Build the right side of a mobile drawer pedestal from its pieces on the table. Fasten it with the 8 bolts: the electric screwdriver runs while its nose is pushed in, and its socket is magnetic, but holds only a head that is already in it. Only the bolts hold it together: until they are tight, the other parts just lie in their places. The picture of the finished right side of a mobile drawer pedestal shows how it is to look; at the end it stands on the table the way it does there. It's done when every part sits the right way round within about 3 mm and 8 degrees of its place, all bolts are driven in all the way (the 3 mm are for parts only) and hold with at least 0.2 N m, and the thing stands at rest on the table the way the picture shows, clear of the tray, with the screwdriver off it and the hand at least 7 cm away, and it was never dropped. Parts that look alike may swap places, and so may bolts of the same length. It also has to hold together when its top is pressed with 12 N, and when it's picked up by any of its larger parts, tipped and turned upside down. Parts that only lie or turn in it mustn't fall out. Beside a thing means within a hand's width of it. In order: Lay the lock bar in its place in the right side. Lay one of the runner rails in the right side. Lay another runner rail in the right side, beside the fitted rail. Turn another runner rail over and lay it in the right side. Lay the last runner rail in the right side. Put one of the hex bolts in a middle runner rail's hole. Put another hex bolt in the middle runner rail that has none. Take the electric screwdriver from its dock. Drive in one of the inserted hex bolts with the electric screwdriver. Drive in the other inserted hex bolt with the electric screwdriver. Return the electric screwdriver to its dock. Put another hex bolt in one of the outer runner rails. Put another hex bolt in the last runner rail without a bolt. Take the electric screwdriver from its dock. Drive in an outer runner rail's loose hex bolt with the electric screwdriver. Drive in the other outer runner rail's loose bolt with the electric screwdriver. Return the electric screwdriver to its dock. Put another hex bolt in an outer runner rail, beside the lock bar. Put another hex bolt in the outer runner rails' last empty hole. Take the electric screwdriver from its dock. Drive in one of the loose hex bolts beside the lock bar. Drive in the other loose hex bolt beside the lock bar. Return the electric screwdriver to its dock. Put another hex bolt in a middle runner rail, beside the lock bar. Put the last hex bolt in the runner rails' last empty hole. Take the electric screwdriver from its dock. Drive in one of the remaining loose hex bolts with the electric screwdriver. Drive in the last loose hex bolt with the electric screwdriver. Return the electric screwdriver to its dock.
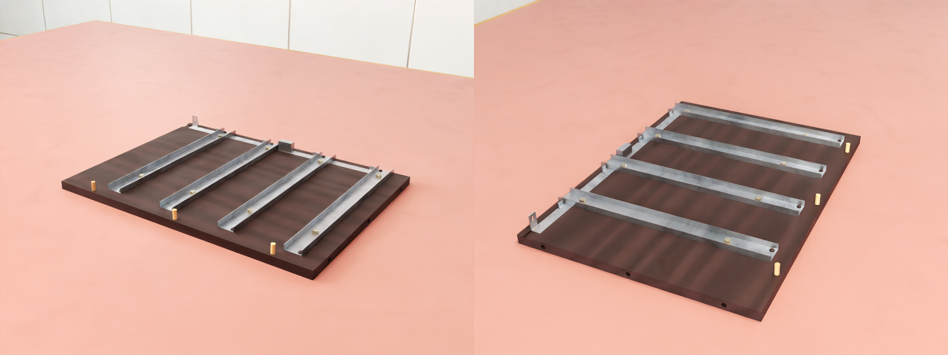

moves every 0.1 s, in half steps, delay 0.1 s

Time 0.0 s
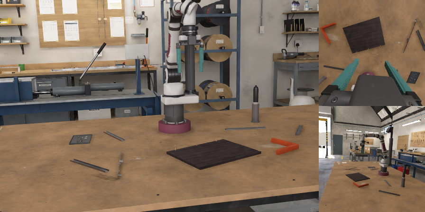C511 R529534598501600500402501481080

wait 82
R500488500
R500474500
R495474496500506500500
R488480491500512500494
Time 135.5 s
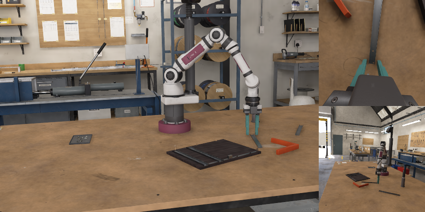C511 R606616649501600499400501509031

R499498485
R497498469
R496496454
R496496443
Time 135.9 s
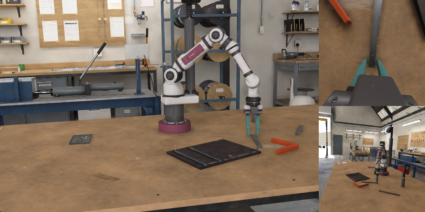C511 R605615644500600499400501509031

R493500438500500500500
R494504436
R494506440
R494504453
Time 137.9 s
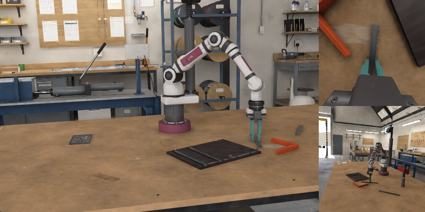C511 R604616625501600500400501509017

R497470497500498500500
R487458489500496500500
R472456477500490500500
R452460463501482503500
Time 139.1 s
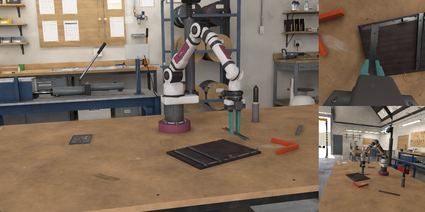C511 R574601600502600501405502470017

R429516444497474501500
R432520447497474501500
R440526454499478504500
R459532466497486501500
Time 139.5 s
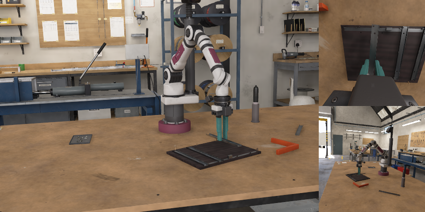C511 R558605587501600501413502451017

R475534480497492501500
R488526491
R499516497
R500508500
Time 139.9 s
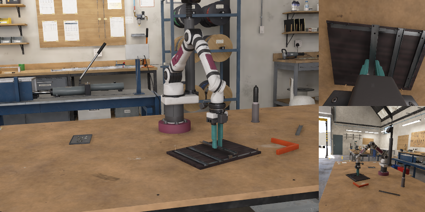C511 R555611584501600500415501448017

R500502500
hold
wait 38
R500504500
R501506498502500501500
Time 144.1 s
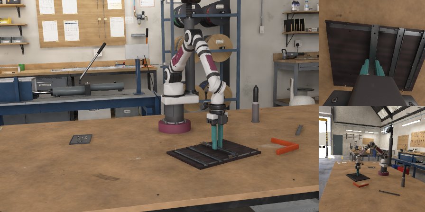C511 R555611584501600500415501448017

R501506498
R500508500
hold
R500504500
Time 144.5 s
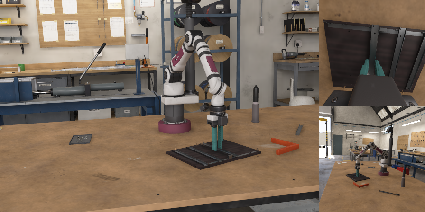C511 R555613584500600501415501448017

hold
R500502500
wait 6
R500500500500500500515
R500500500500500500510
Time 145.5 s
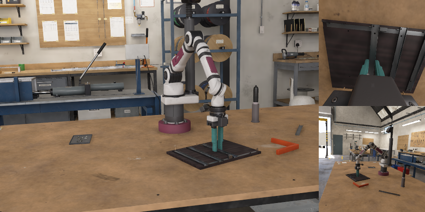C511 R555614584500600501415501448017

hold
hold
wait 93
R500498500
R500484500
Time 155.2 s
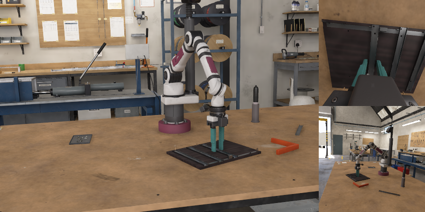C511 R555614584500600501415501448027

R504470501
R511464506501498498500
R521464512501496498503
R537472522499494497500
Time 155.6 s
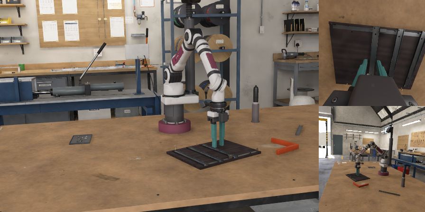C511 R556608585501600501415501447027

R547482528498492495505
R553488530498492495500
R555490531500492496500
R555490531498492495500
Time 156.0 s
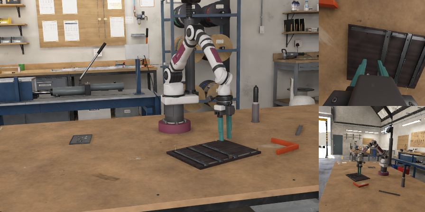C511 R565603590504600499418502443032

R555492531498492495504
R555494531498492495500
R555494529498492493500
R555494529498492493500
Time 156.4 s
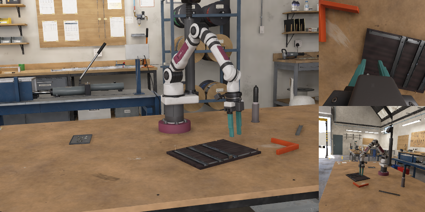C511 R577602597507600497422503438036

R555494529498490495505
R557496530498490495500
R559496530498492495500
R559496530498492495500
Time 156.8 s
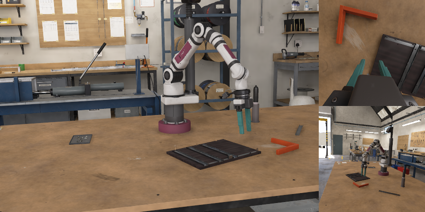C511 R591600605511599495427505432041

R559498530496492494504
R561498531496492494500
R563498532498492495500
R565500533498492493500
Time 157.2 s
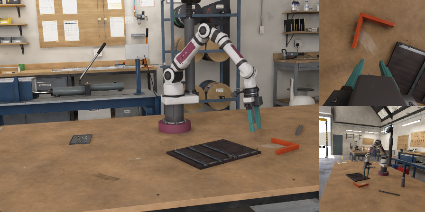C511 R603600611514599493431505428045

R566500535496492492504
R567502538496490494500
R568502536496490494500
R569502538496492494500
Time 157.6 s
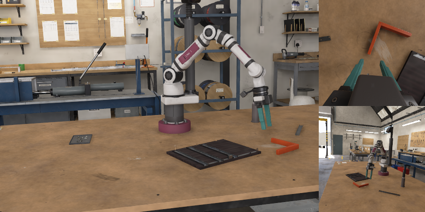C511 R617600619518598492436505424049

R570504541498492495505
R573504544498492495500
R575504545496492494500
R574506547496492494500
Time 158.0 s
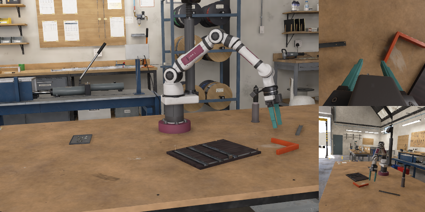C511 R635601630521597490441505419054

R576508549496490494504
R577508552496490494500
R579508557496492494500
R580508560496492494500
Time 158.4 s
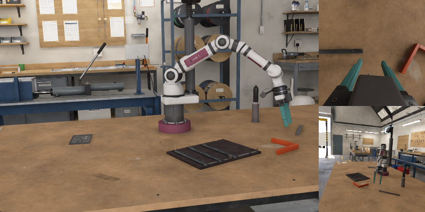C511 R651602641525596488447503415058

R580510562494492493504
R580512566494492493500
R579512568496492494500
R566518557498494495500
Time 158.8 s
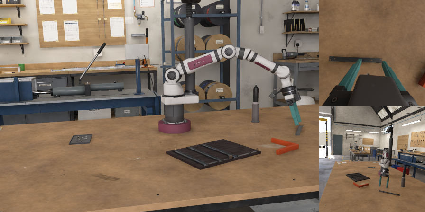C511 R666604654528595486451501413062

R550522544498494495500
R530524524
R512522507499498497505
R504514500
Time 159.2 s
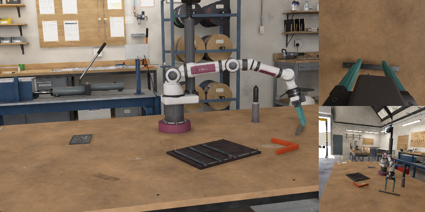C511 R676608664530594485454500411062

R503504499501500498500
R501500498501500498497
hold
R500500500500500500500
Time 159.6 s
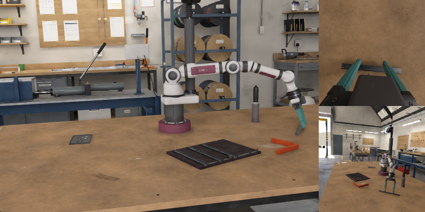C511 R677610664531594485455501411067

R500500500
hold
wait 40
R500502500
R499510497
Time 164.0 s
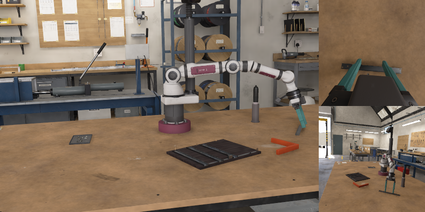C511 R677610664531594485455501411064

R497516497
R496520499
R493520502
R484514509
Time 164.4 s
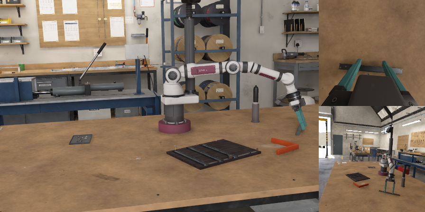C511 R676614664531594485455501411064

R473504516
R465502519
R461500518
R461500520
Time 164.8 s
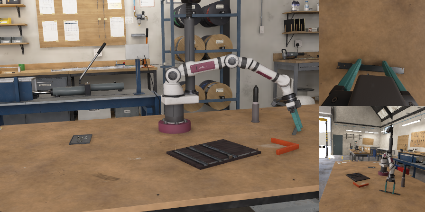C511 R671615666532594485455501411064

R463500520
R463502518
R466502517
R474502512
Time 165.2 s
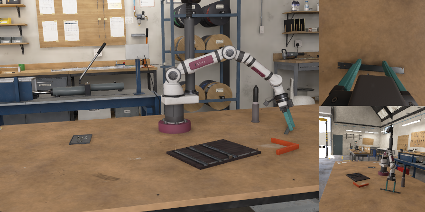C511 R663615670532593485455501411064

R485502507
R494500504
hold
hold
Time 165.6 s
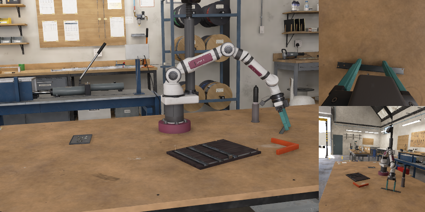C511 R660615672531594485454501411064

hold
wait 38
R500498500
R498488499
R498474499500498500503
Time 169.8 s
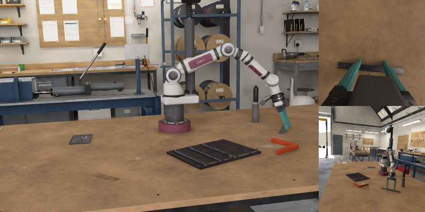C511 R660614672531594485455501411064

R498466499499492504503
R499466502497484507494
R497478503494470511500
R495490502493458514487
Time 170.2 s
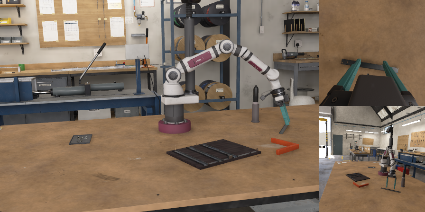C511 R659608672529595486463498407067

R497496503492452516500
R497500503493450519496
R495500502494448517500
R495500502494448515495
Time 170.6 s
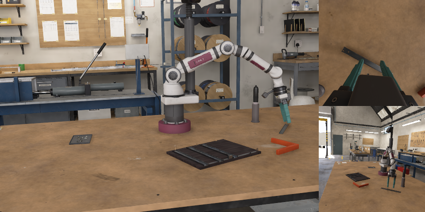C511 R658607674521597491505489401050

R496500500496448516500
R495500502496448516496
R495500502497448514500
R495500502500448513496
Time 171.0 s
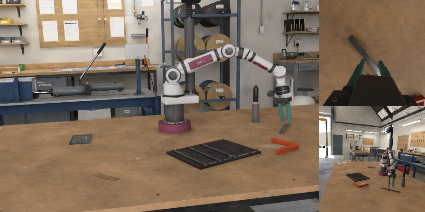C511 R657607674512599494545489411041

R495500502501448513500
R497500503501448513496
R497500503502448511500
R495502502503452510500
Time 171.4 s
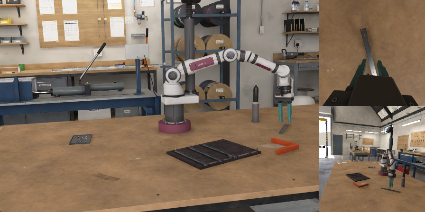C511 R656607676504600499576496436033

R496510500502462507500
R497518501502474505500
R500522500501486503500
R501520498500496500503
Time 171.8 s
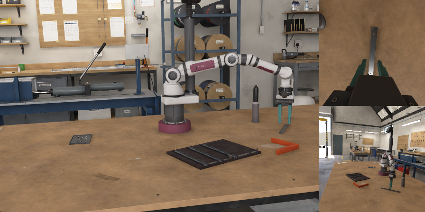C511 R655610676500600501588500453033

R500512500500500500500
hold
R502500501500500500495
hold
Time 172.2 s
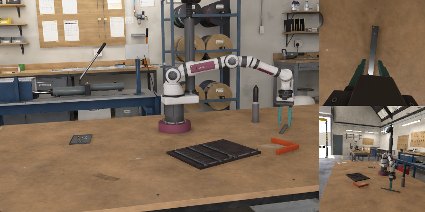C511 R656612676500600501588501453036

hold
hold
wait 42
R500506500
R500512500
